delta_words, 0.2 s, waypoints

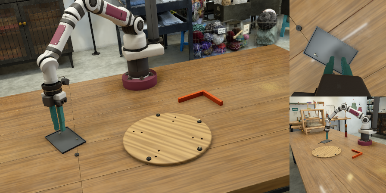R -377 591 994, -3 99 -11, -91 2 42, 18. Camera 634, -5 45 89, 99 10 0

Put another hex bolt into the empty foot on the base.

R left 14 down 8 away 13 cw 1
